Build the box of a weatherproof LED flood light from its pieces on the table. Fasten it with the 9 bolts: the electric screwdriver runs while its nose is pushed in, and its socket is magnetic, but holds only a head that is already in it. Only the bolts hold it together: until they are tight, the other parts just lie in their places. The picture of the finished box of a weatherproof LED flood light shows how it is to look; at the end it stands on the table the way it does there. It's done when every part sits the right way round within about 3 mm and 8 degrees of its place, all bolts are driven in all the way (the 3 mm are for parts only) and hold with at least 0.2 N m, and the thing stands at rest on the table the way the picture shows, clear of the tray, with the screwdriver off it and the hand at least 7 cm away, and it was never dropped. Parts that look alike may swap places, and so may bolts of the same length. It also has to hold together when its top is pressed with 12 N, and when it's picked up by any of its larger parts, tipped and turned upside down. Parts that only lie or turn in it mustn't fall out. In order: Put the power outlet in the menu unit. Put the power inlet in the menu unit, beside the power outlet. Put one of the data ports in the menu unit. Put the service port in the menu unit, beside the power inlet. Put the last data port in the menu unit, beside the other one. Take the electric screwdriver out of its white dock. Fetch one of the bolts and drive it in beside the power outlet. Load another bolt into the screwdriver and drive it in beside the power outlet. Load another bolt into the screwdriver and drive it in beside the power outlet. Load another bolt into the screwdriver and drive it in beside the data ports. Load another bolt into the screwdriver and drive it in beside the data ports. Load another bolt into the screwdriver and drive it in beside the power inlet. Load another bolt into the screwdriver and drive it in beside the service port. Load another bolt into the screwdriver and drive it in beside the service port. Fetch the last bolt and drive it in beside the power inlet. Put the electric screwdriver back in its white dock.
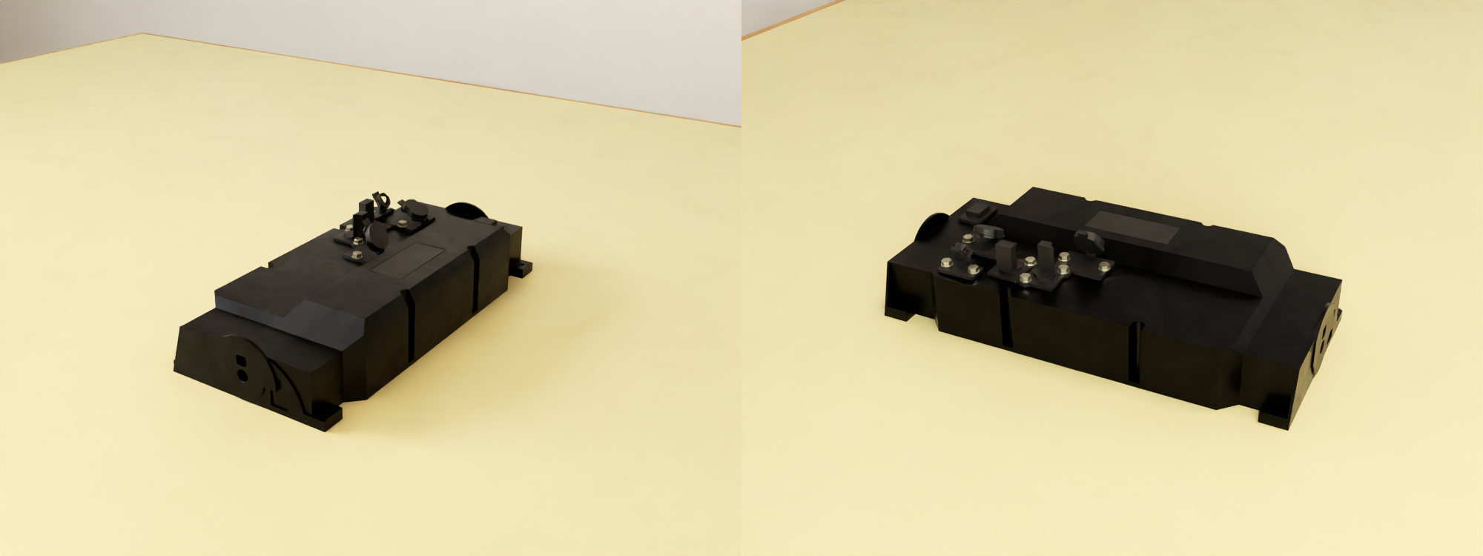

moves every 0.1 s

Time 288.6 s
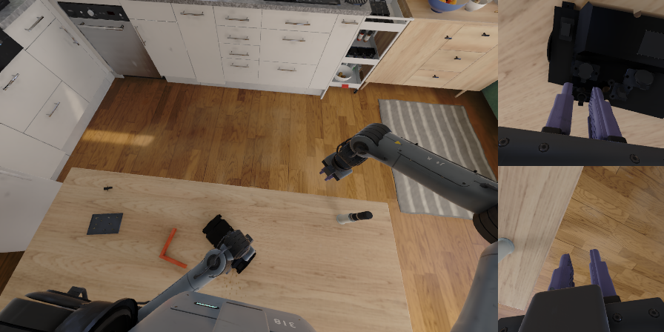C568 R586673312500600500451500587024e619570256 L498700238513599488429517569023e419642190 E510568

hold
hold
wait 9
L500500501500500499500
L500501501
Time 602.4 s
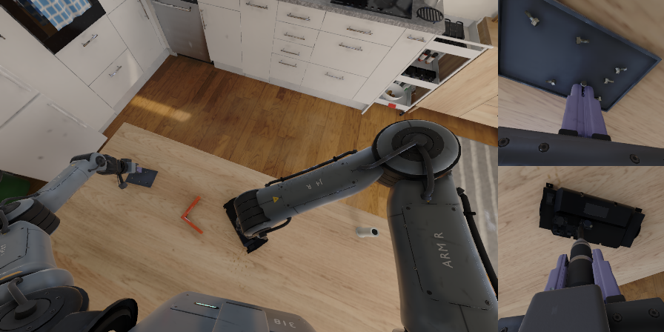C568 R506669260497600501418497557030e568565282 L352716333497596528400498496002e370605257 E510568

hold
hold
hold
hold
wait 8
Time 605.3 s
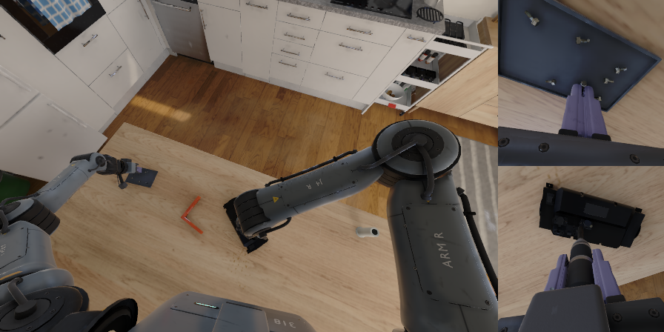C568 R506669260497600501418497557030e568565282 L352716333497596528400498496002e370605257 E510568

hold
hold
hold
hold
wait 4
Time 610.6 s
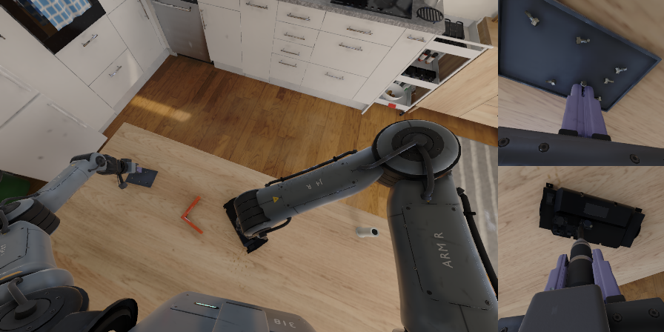C568 R506669260497600501418497557030e568565282 L352716333497596528400498496002e370605257 E510568

L500501500500500500492
L500500500
L500497500
L500491499
L502485499500502500500
L507482496501508501500
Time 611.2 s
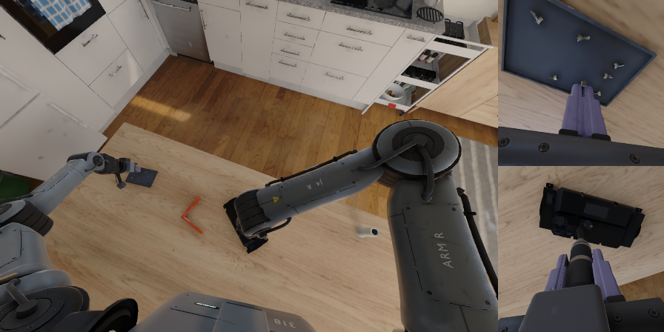C568 R506669260497600501418497557030e568565282 L352713333497596528400498497002e368602255 E510568

L516484492501514501500
L525489486501521502500
L531494483502527503500
L535497481503531503500
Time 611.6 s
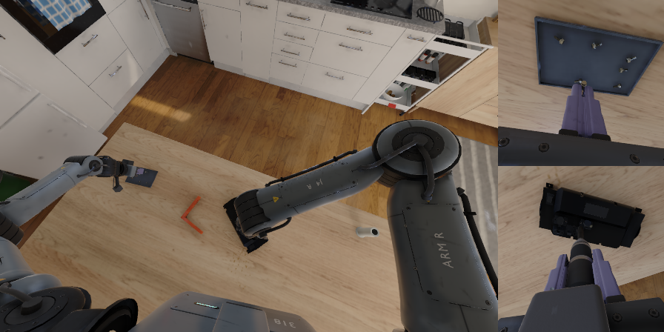C568 R506669260497600501418497557030e568565282 L360708328501595530402495522002e362595249 E510568

L536498481503532503500
L535499482504531504500
L534499483505529504500
L534498482505530504500
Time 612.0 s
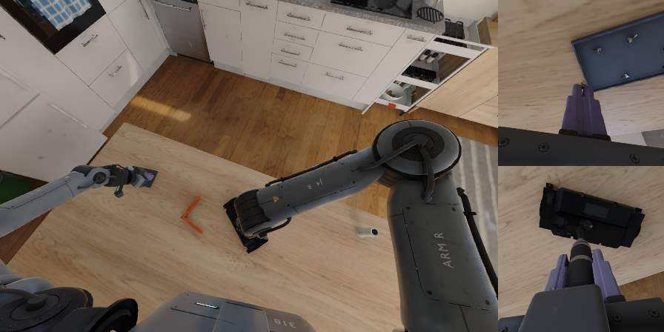C568 R506669260497600501418497557030e568565282 L378707319512594532427486567002e359589245 E510568

L534497481506531504500
L536498480507531504500
L538498480507531504500
L538498479508531505500
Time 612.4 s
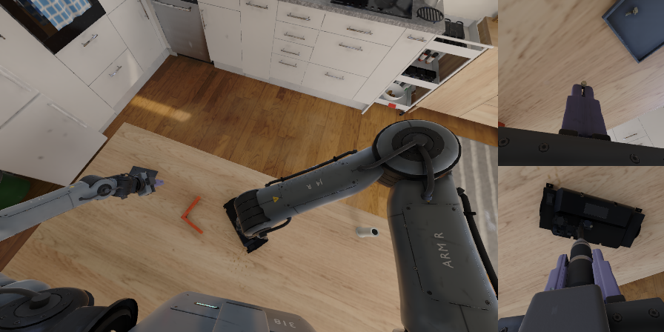C568 R506669260497600501418497557030e568565282 L394706310521592533467475591002e357586242 E510568

L537497480509531505500
L536498481510531505500
L535498482511531505500
L536498482511530505500
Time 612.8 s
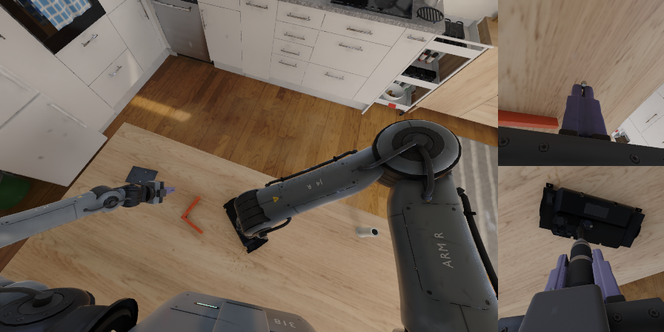C568 R506669260497600501418497557030e568565282 L410705302531589535514460590002e357586241 E510568

L536498482512529506500
L536498481513529505500
L536498479513530505500
L536498479514529506500
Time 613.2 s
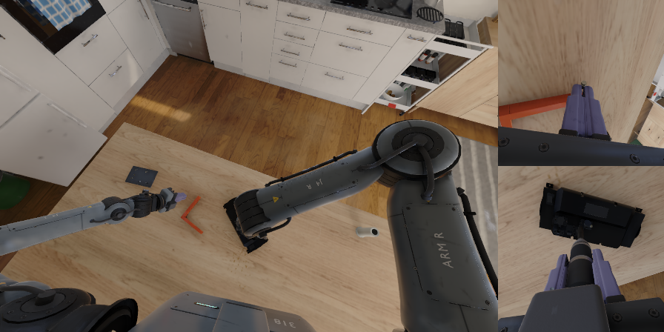C568 R506669260497600501418497557030e568565282 L426704293539585535554448566002e357588240 E510568

L537498480515529506500
L538498481515528506500
L538497481516528506500
L537497480517528506500
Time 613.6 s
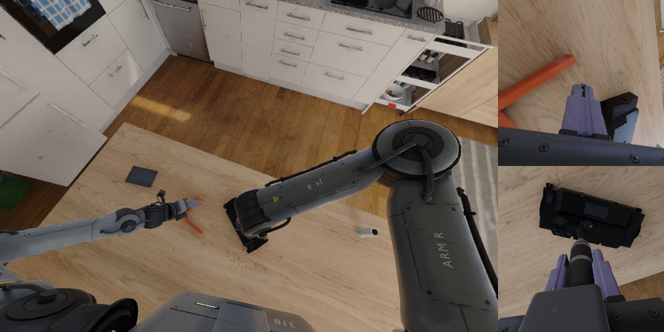C568 R506669260497600501418497557030e568565282 L442703285547581536579443523002e359594240 E510568

L536497479517527506500
L535497479518526506500
L534497479518526506500
L534497481518525506500
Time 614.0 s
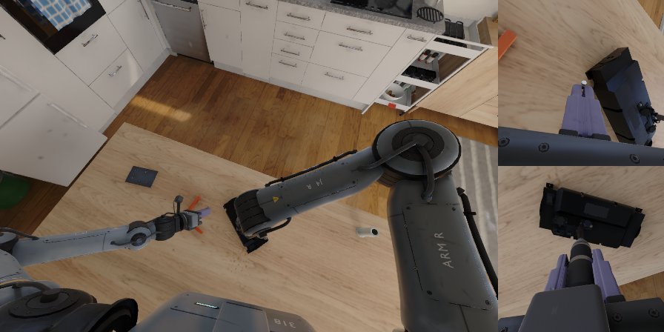C568 R506669260497600501418497557030e568565282 L458702275555576536584451475002e361602239 E510568

L534497484518524505500
L535497482519524506500
L535496481521524506500e512522501
L535497479521523506500
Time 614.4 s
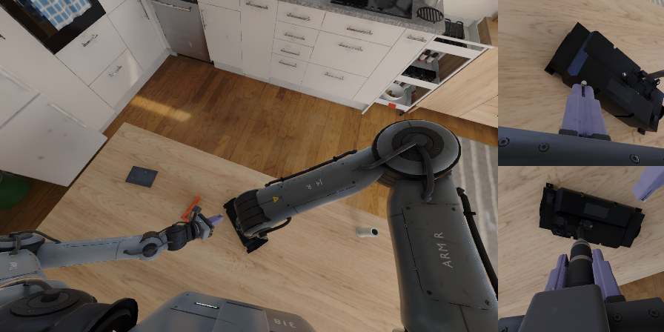C568 R506669260497600501418497557030e568565282 L473700267562570536570472435002e366611239 E510568

L534498481520522506500
L531502486517518505500
L527506492513514503500
L519509497508508502500
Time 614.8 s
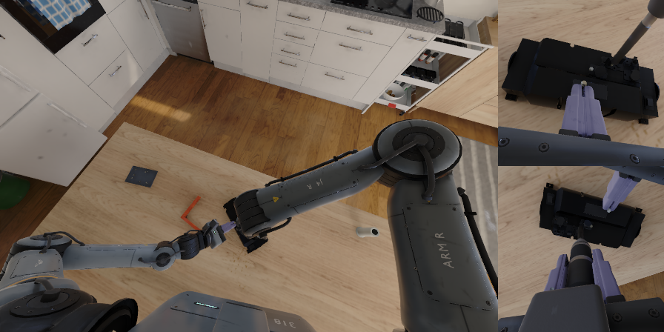C568 R506668260497600501418497557030e568565282 L487701261567565536550496414002e373621238 E510568

L512509500503504501500
L506507500
L501505501500500500500
hold
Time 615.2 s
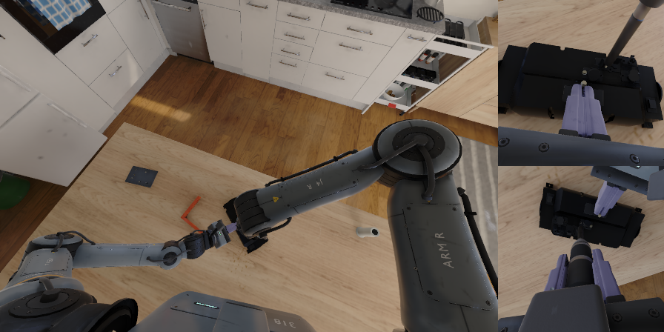C568 R506668260497600501418497557030e568565282 L490704261568564535547499412002e376624239 E510568

hold
hold
hold
hold
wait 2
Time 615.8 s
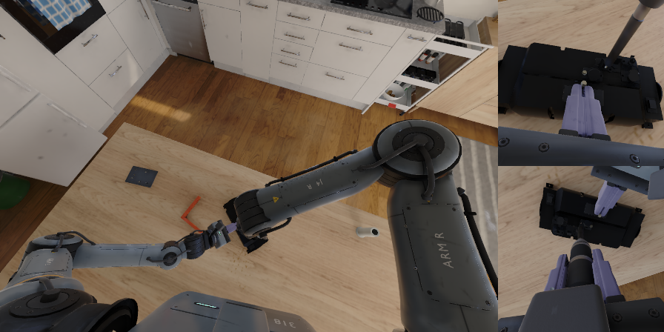C568 R506668260497600501418497557030e568565282 L490704261568564536547499412002e376624238 E510568

hold
hold
hold
hold
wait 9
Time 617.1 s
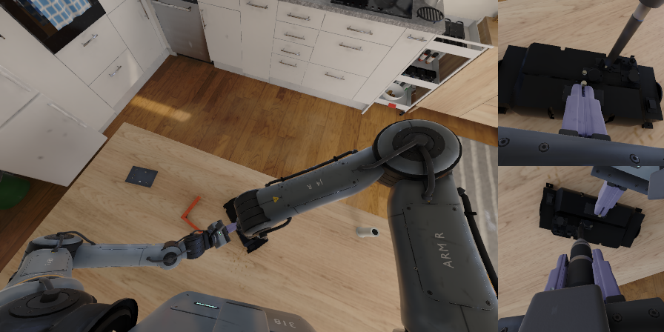C568 R506668260497600501418497557030e568565282 L490704261568564536547499412002e376624238 E510568

hold
hold
hold
hold
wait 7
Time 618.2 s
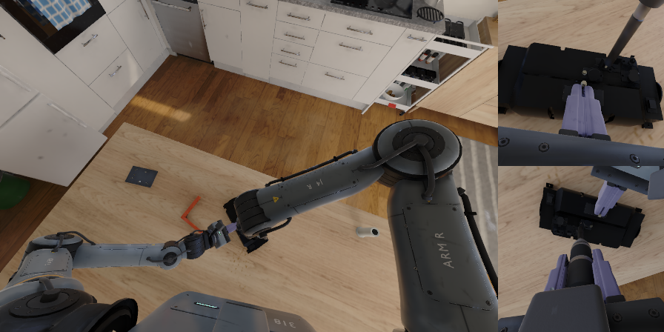C568 R506668260497600501418497557030e568565282 L490704261568564536547499412002e376624238 E510568

hold
hold
hold
hold
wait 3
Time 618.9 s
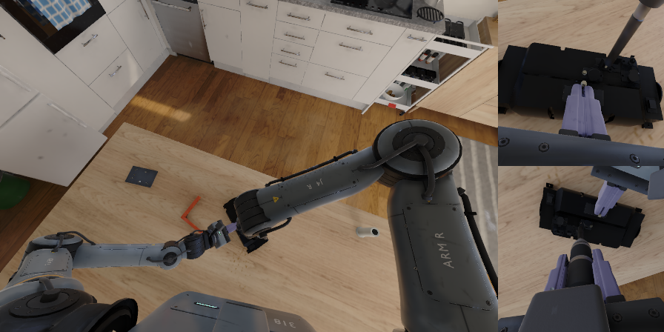C568 R506668260497600501418497557030e568565282 L490704261568564536547499412002e376624238 E510568

hold
hold
hold
hold
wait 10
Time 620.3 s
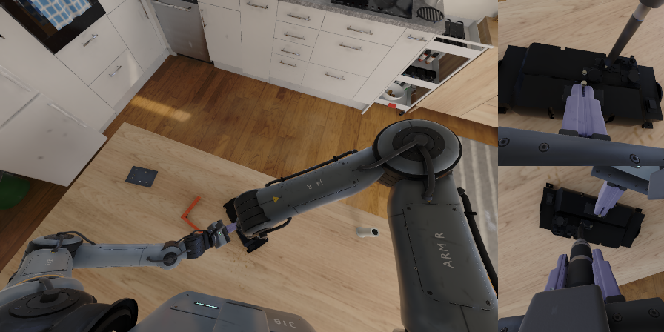C568 R506668260497600501418497557030e568565282 L490704261568564536547499412002e376624238 E510568

hold
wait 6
R500500500
R499504500
R497510501
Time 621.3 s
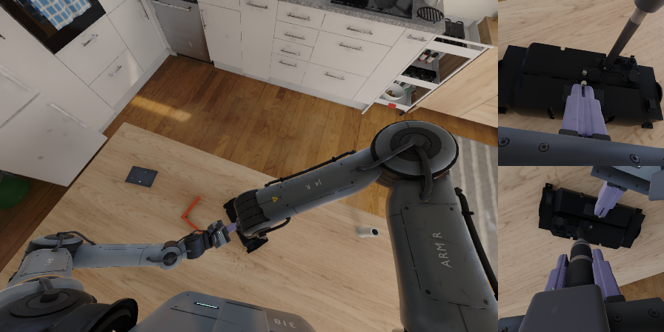C568 R505670260497600501418497556030e568566282 L490704261568564536547499412002e376624238 E510568

R497511501499500499500e496514501
R499506500
hold
hold
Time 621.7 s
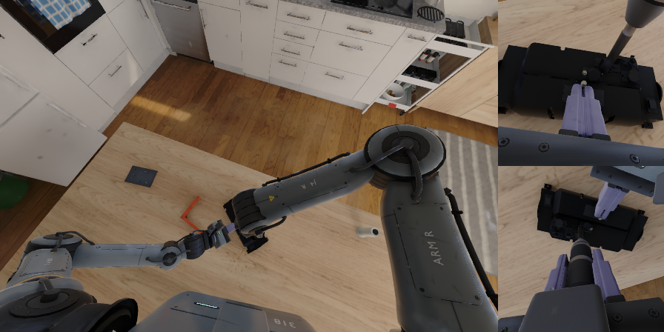C568 R499669257498600500417498556030e562566279 L485700258568564536547499412002e370621235 E510568

hold
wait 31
R500500500
R500502501
R500504501e503509500
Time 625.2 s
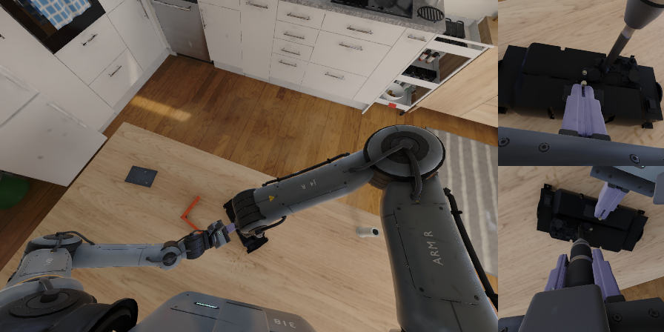C568 R499669257498600500418498556030e562566279 L485700258568564536547499412002e370621235 E510568

Le502499501
hold
hold
R500501499499500500500
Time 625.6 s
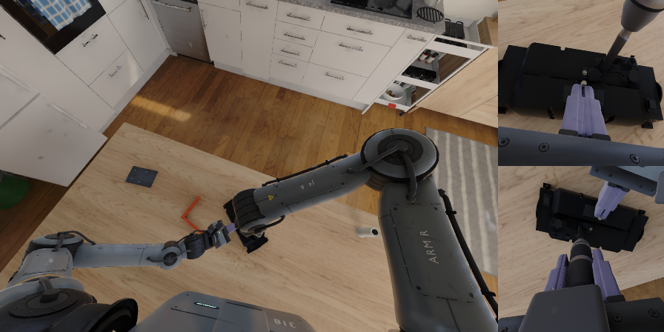C568 R505674261498600500418498557030e567571282 L490704261568564536547499412002e376624239 E510568

hold
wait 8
R500499500500500500500
R500496500
hold
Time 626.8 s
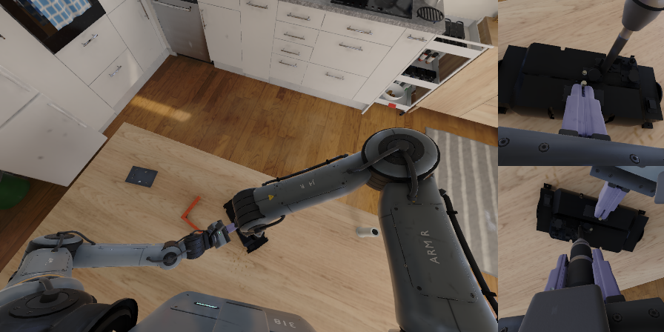C568 R505673261498600500417499556030e567571282 L490703261568564536547499412002e376624239 E510568

R500497500
hold
hold
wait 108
R500500500
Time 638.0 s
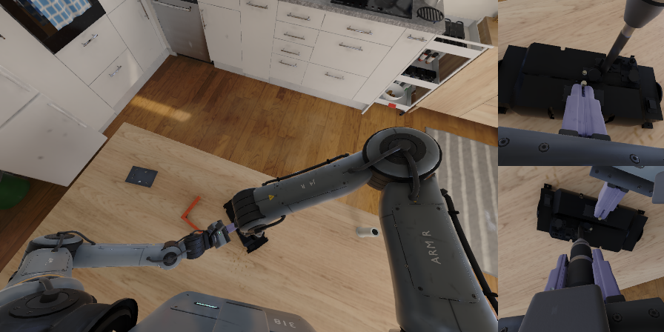C568 R505672261498600500417499556030e567570282 L490704261568564536547499412002e376624239 E510568

R500502500
R500503499
R500502499
hold
